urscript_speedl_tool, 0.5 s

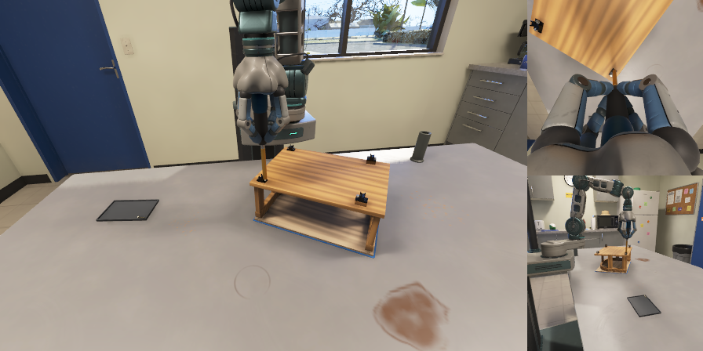R -10 190 506, 0 100 0, -61 0 -79, 16, tips 0 -17 154, 17 0 155, 0 17 155, -17 0 155. Base. Camera 448, -2 51 86, 100 4 0

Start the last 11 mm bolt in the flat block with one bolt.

speedl(in_tool([-0.001, 0.000, -0.017, 0.00, 0.00, 0.00]), a=5)
rq_move(253)
set_thumb([0.000, 0.000, 0.000])
set_index([0.000, 0.000, 0.000])
set_middle([0.000, 0.000, 0.000])
set_ring([0.000, 0.000, 0.000])
set_base([0.000, 0.000, 0.000])
